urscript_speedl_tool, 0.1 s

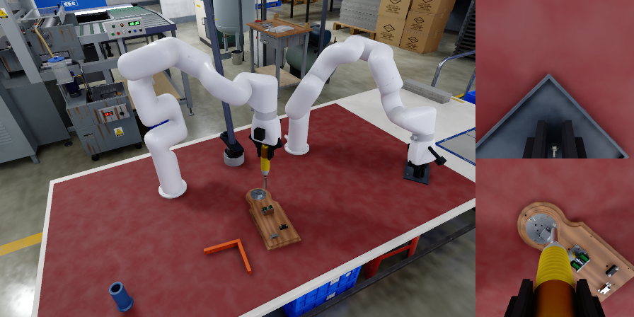R 67 613 853, -1 100 -1, 85 0 -53, 34. L 741 826 947, 8 96 -27, -96 0 -28, 12. Camera 858, -3 60 80, 100 6 0

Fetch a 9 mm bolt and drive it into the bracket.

speedl(in_tool([0.000, 0.000, 0.000, 0.00, 0.00, 0.00]), a=5) # right
rq_move(196) # right
speedl(in_tool([0.016, 0.000, -0.048, -0.04, -0.09, -0.01]), a=5) # left
rq_move(222) # left
